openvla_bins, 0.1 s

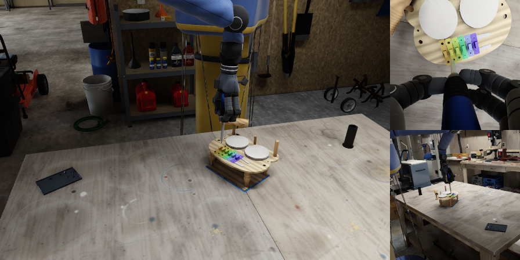R 105 -40 1185, -7 92 39, 38 39 -84, 11, tips 0 -19 157, 15 15 159, -15 14 159. Base. Camera 793, 0 -87 -50

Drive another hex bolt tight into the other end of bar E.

134 131 131 128 125 126 1 128 128 128 128 128 128 128 128 128 128 128 128
